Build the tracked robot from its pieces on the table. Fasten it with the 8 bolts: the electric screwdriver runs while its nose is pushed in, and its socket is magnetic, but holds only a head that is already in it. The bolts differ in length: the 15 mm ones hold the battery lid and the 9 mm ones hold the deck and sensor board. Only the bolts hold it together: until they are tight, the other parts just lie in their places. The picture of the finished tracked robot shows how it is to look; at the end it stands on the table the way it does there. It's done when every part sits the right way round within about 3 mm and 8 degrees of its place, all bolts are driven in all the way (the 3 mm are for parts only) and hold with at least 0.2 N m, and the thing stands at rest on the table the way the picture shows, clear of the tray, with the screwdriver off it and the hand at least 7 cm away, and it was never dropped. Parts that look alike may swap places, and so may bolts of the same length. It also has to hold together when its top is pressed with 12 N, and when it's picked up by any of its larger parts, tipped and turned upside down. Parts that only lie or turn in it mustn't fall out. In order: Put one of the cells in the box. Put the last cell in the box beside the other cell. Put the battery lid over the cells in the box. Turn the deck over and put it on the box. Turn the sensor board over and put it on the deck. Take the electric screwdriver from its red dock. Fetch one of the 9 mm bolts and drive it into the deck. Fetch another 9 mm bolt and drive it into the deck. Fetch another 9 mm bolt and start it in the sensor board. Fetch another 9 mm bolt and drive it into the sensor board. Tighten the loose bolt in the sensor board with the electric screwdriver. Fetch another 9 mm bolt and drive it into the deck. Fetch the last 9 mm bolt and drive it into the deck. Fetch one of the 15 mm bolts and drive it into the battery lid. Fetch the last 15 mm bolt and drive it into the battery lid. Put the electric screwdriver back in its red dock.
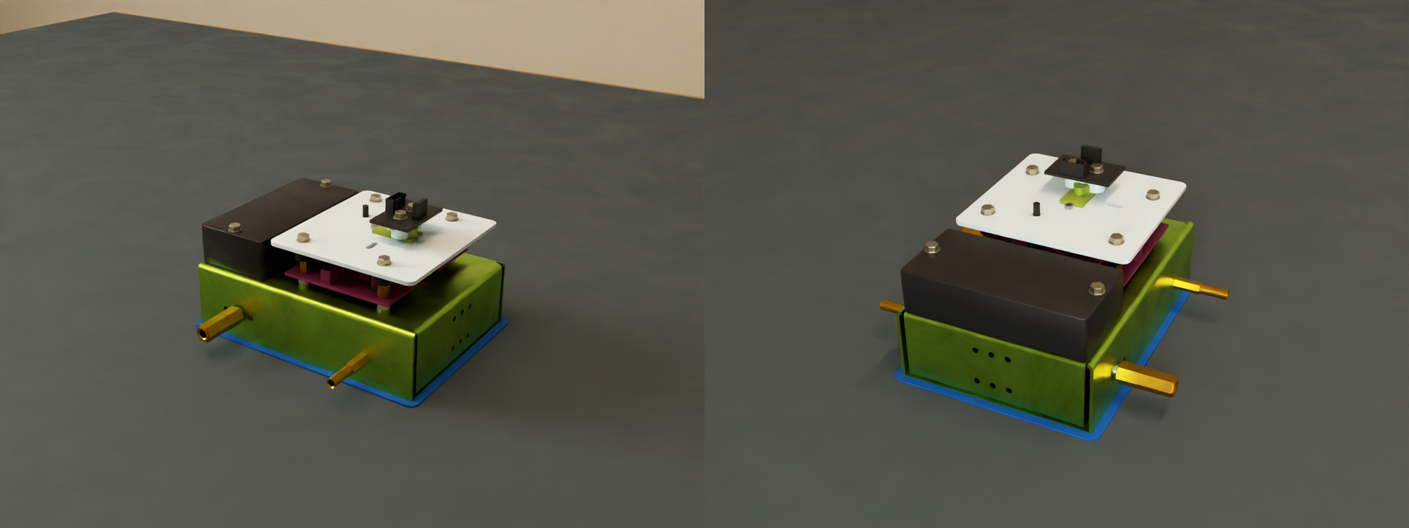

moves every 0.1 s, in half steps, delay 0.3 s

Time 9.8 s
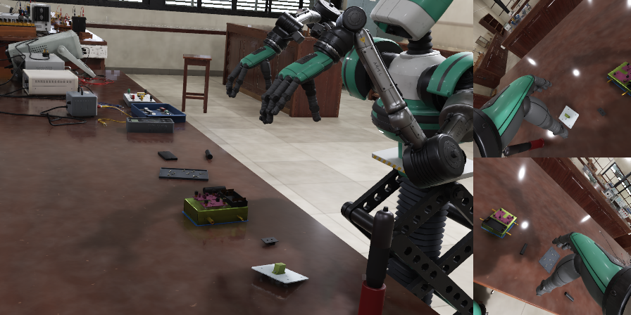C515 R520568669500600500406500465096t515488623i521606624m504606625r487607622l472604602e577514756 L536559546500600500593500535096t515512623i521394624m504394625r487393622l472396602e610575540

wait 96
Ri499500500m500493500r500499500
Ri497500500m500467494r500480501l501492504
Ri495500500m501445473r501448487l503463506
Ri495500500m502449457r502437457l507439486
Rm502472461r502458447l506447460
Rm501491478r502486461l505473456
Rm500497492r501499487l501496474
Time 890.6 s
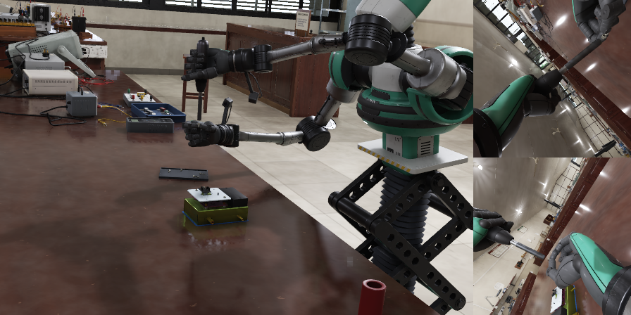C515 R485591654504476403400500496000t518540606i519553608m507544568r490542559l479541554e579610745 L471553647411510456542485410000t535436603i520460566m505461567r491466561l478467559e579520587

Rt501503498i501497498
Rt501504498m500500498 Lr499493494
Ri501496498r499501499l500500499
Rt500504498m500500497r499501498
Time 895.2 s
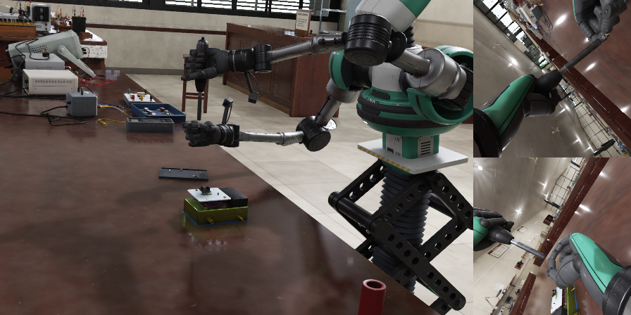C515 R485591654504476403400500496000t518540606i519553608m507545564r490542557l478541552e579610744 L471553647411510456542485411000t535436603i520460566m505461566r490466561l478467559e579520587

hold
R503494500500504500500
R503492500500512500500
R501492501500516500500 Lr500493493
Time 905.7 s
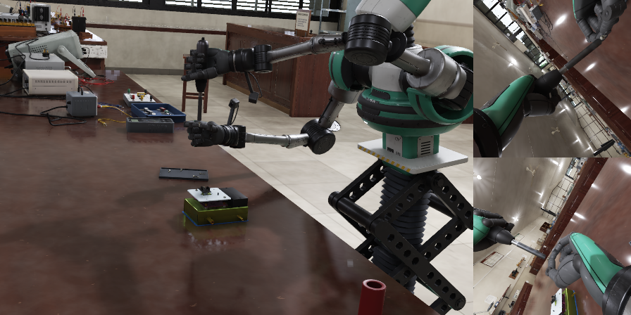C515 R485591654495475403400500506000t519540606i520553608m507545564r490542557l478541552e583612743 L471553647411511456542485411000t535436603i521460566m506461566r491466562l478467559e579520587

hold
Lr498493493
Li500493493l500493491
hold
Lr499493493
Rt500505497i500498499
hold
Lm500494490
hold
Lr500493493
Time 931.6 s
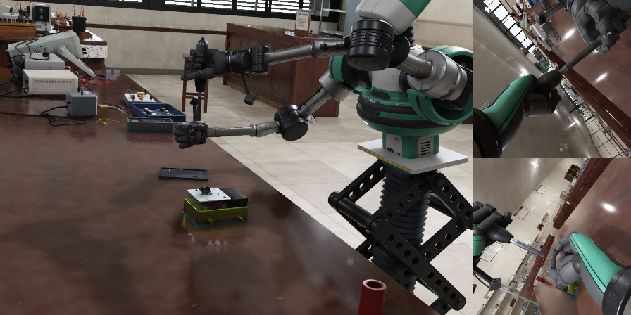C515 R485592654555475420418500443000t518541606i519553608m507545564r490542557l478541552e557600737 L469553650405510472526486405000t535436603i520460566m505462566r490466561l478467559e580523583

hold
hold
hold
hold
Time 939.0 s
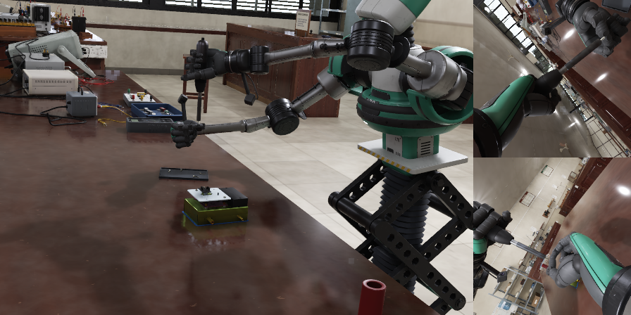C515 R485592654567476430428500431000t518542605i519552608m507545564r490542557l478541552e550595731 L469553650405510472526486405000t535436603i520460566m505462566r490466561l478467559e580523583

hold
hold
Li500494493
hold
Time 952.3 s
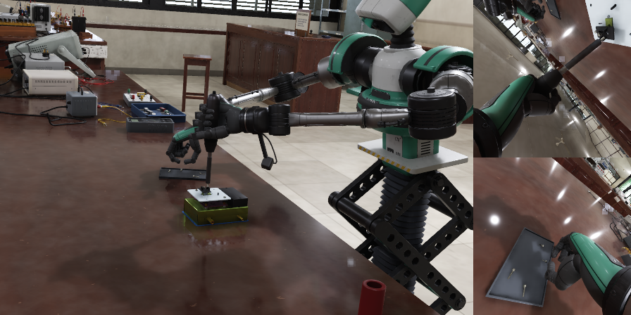C515 R472632696496600495400497507002t518535607i518559608m506544574r490541566l479539560e552575763 L480579590404509472526486405000t535436603i520460566m505462566r491466561l478467559e609553550

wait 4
Li500494493
hold
L500500503l500493491
L496500504
L494504505
L497506506
L500508503
L500508500
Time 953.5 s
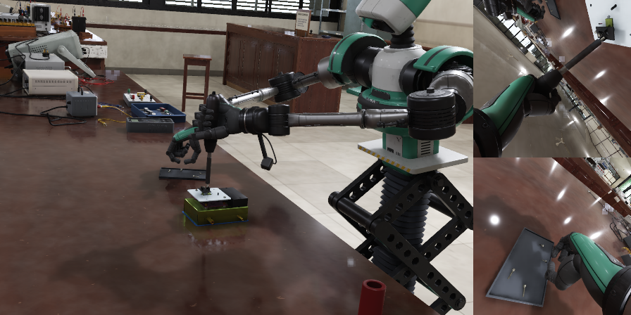C515 R472632696496600495400497507002t518535607i518559608m506544574r490541566l479539560e552575763 L480580591404509472526486405000t535436603i520460566m505462566r491466561l478467559e609553551

L500508500r498493493
L500506500
hold
L501502501r499493493
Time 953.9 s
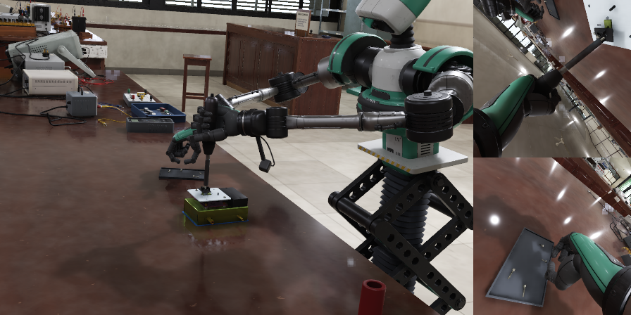C515 R472632696496600495400497507002t518535607i518559608m506544574r490541566l479539560e552575763 L479582591404509472526486405000t535436603i520460566m505462566r491466561l478467559e608555551

L501504501
L501506501
L501504501r500493493
L503504500
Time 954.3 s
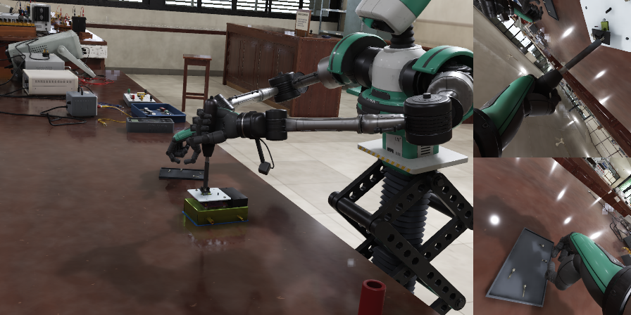C515 R472632696496600495400497507002t518535607i518559608m506544574r490541566l479539560e552575763 L479583591404509472526486405000t535436603i520460566m505462566r490466561l478467559e608556551

L501498501
hold
L500496500
Li501494493
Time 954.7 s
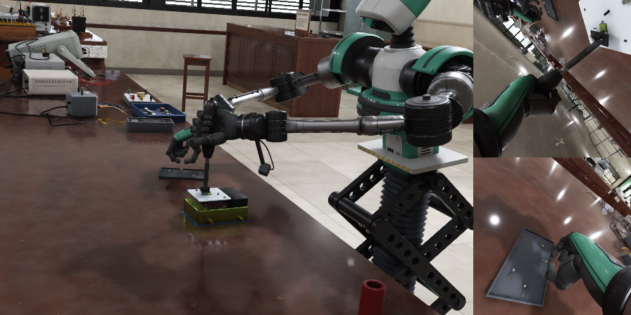C515 R472632696496600495400497507002t518535607i518559608m506544574r490541566l479539560e552575763 L479584592404509472526486405000t535436603i520460566m505462566r490466561l478467559e608557552

Ll500494490
hold
hold
hold
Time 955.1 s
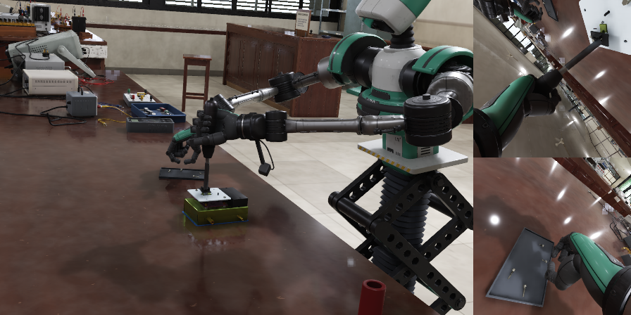C515 R472632696496600495400497507002t518535607i518559608m506544574r490541566l479539560e552575763 L479583592404509472526486405000t535436603i520460566m505462566r491466561l478467559e608557551

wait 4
Ll500493491
L503500500
L504500502
L504502502
hold
L501502501
L500502503
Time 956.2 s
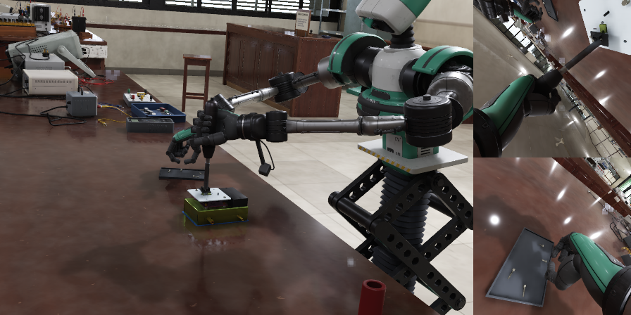C515 R472632696496600495400497507002t518535607i518559608m506544574r490541566l479539560e552575763 L480584592404509472526486405000t535436603i520460566m505462566r491466561l478467559e608557551

hold
L499502501i500494493l501493491
L497500503
L499500501
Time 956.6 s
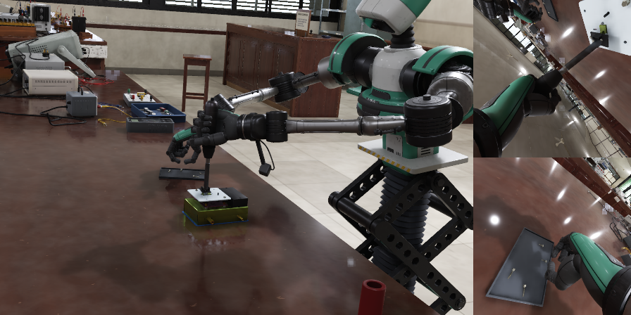C515 R472632696496600495400497507002t518535607i518559608m506544574r490541566l479539560e552575763 L479584592404509472526486405000t535436603i520460566m505462566r491466561l478467559e608557551

L497498500
L499498499r499493493
L500498497
hold
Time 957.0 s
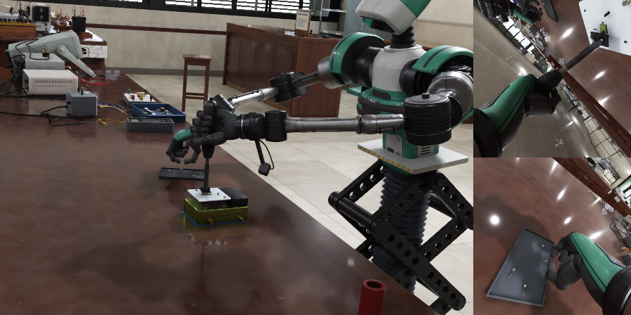C515 R472632696496600495400497507002t518535607i518559608m506544574r490541566l479539560e552575763 L479584592404510472526486404000t535436603i520460566m505462566r491466561l478467559e607556552

L500496497
L503496497
L504498499
hold
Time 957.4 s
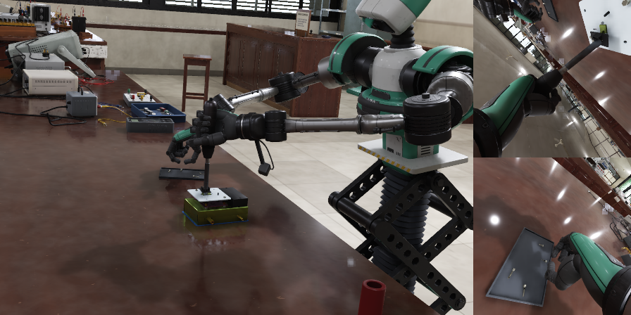C515 R472632696496600495400497507002t518535607i518559608m506544574r490541566l479539560e552575763 L479584592404510472526486404000t535436603i520460566m505462566r490466561l478467559e607556552

L501500501l500493491
L501500501
hold
L500500503
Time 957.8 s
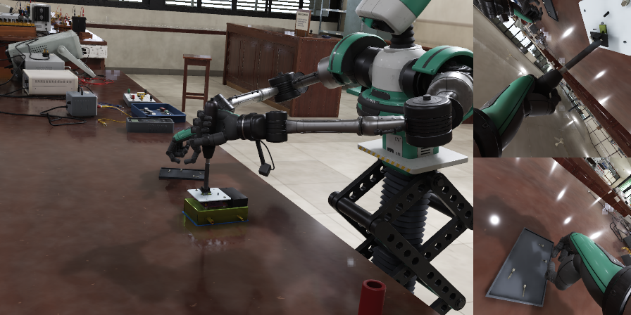C515 R472632696496600495400497507002t518535607i518559608m506544574r490541566l479539560e552575763 L479584591404510472526487405000t535436603i520460566m505462566r490466561l478467559e608557551

hold
L499500501
hold
L501500499
hold
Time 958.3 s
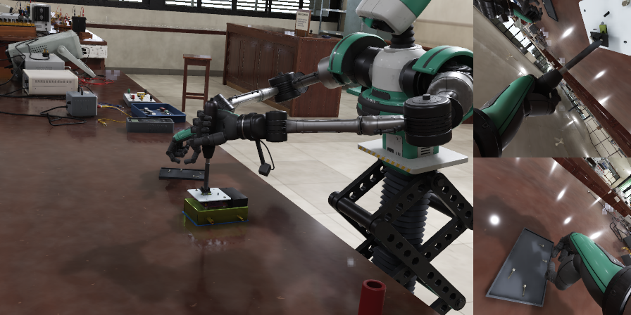C515 R472632696496600495400497507002t518535607i518559608m506544574r490541566l479539560e552575763 L479584592404510472526486405000t535436603i520460566m505462566r490466561l478467559e608557552

hold
hold
hold
Le503514500
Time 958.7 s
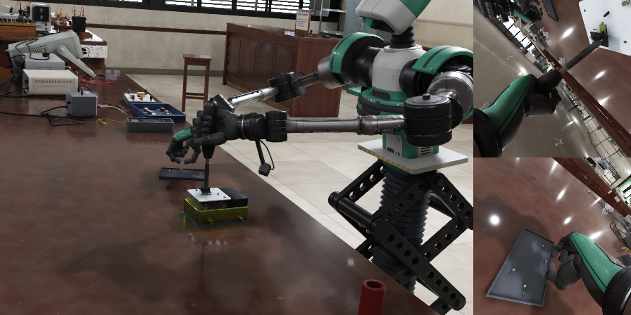C515 R472632696496600495400497507002t518535607i518559608m506544574r490541566l479539560e552575763 L479584592404510472526486404000t535436603i520460566m505462566r490466561l478467559e608557551

hold
hold
Li501494493
hold
hold
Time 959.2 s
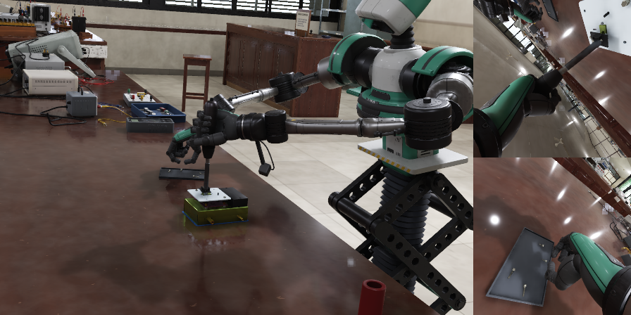C515 R472632696496600495400497507002t518535607i518559608m506544574r490541566l479539560e552575763 L479584592404510472526486404000t535436603i520460566m505462566r490466561l478467559e608558551

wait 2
L500498500
L499498499
L500498497
hold
Ll500494490
L501498499
L503498500
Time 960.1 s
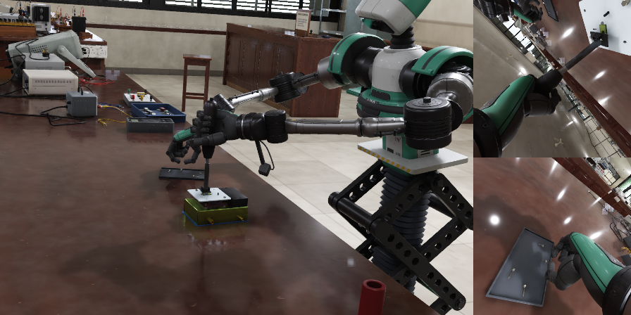C515 R472632696496600495400497507002t518535607i518559608m506544574r490541566l479539560e552575763 L479584591404510472526487404000t535436603i520460566m505462566r490466561l478467559e608558551

L504498502
Ll500493491
L503498503
L501500504
hold
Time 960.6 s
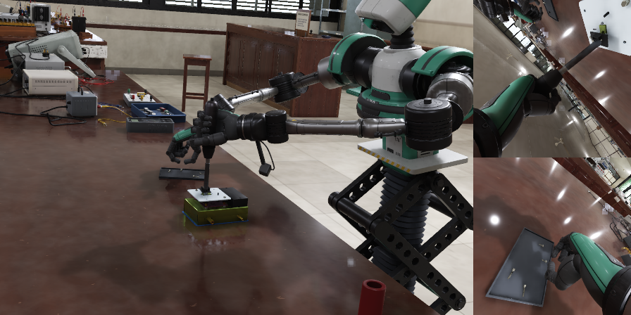C515 R472632696496600495400497507002t518535607i518559608m506544574r490541566l479539560e552575763 L480584591404510472527487405000t535436603i520460566m505462566r490466561l478468558e608559551

L500500503
L497500503
hold
L497500500
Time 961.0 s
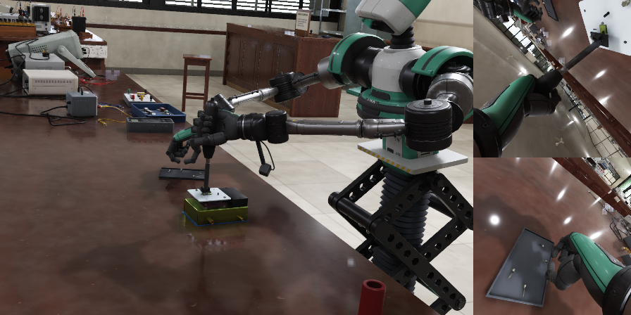C515 R472632696496600495400497507002t518535607i518559608m506544574r490541566l479539560e552575763 L480584592404509472527486405000t535436603i520460566m505462566r490466561l478468558e608559551

L499500499
L500498497i500494493
hold
L501498499
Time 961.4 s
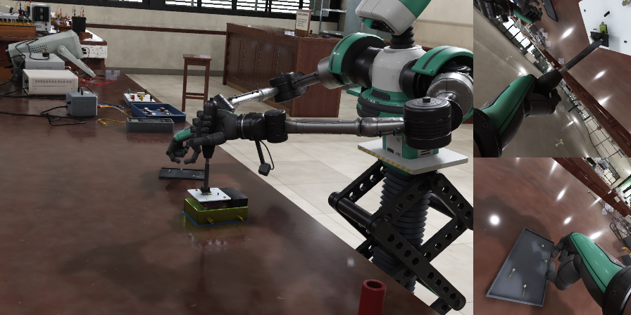C515 R472632696496600495400497507002t518535607i518559608m506544574r490541566l479539560e552575763 L479584592404510472526486404000t535436603i520460566m505462566r490466561l478467559e608558552

L503498497
L504500499
L503500500l501493491
L501500501
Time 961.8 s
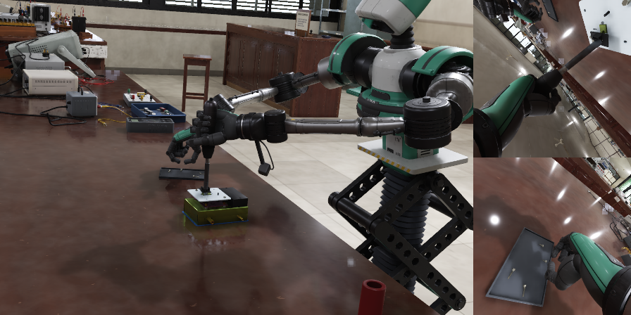C515 R472632696496600495400497507002t518535607i518559608m506544574r490541566l479539560e552575763 L479584592404510472526486404000t535436603i520460566m505462566r490466561l478467559e608558552

hold
L499500501
Lr500493493
hold
Ll500493491
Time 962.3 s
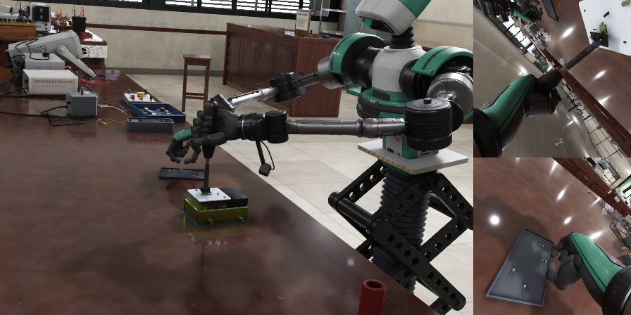C515 R472632696496600495400497507002t518535607i518559608m506544574r490541566l479539560e552575763 L479584592404510472526486405000t535436603i520460566m505462566r490466561l478467559e608558552

hold
hold
hold
hold
Lr499493493
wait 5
Lm500492494
hold
hold
hold
Lm500493493
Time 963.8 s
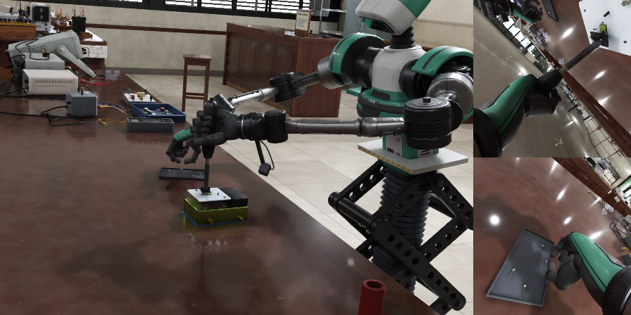C515 R472632696496600495400497507002t518535607i518559608m506544574r490541566l479539560e552575763 L479584592404510472526486404000t535436603i520460566m505462566r491466561l478467559e608558552

hold
Li501494493
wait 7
Lm500493492
hold
Lr499493493
hold
hold
hold
Lm499493493
hold
hold
hold
hold
L500502500m500493493l500493491
L500504500
L500506500i500494493
L500506500
hold
L500506500
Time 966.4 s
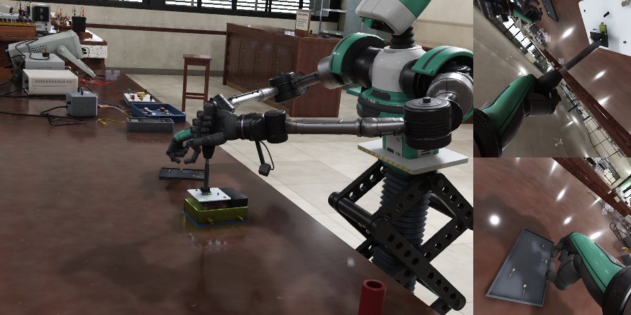C515 R472632696496600495400497507002t518535607i518559608m506544574r490541566l479539560e552575763 L479584592404510472526486404000t535436603i520460566m505462566r490466561l478467559e608558552

hold
L500506500
hold
L500506500
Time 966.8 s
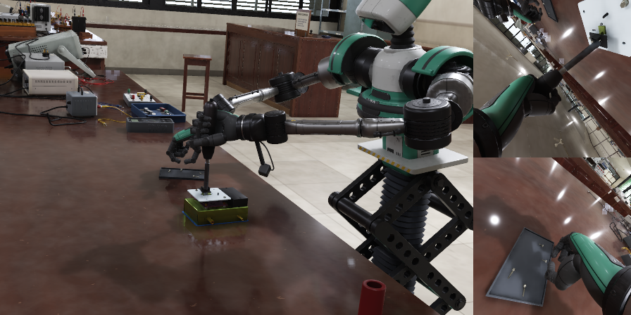C515 R472632696496600495400497507002t518535607i518559608m506544574r490541566l479539560e552575763 L479584592404510472526486404000t535436603i520460566m505462566r490466561l478467559e608558552

hold
L500506500
hold
L500506500
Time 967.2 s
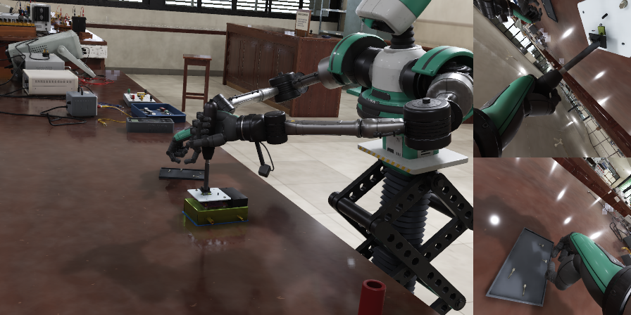C515 R472632696496600495400497507002t518535607i518559608m506544574r490541566l479539560e552575763 L479585592404510472526486404000t535436603i520460566m505462566r490466561l478467559e608559552

hold
L500506500m501493493
hold
L500506500
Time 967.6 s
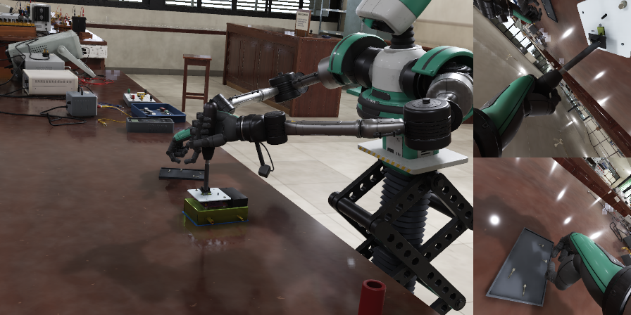C515 R472632696496600495400497507002t518535607i518559608m506544574r490541566l479539560e552575763 L479585592404510472526486404000t535436603i520460566m505462566r490466561l478467559e608559552

hold
L500506500m500493493
hold
L500506500
